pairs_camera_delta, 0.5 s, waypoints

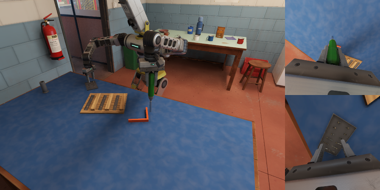R -460 -138 1448, 1 84 54, -41 50 -76, 54. L 42 -57 785, 1 84 54, -99 8 -11, 28. Base. Camera 734, -1 -84 -55

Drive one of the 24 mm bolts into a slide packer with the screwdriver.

R: position x=+4 y=+7 z=+14 rotation rx=-0.4 ry=-31.2 rz=-20.4 grip=-37 | L: position x=-1 y=-2 z=-1 rotation rx=-0.2 ry=+0.5 rz=+0.6 grip=-28 | base forward=+0 left=+0 turn_left=+0.0
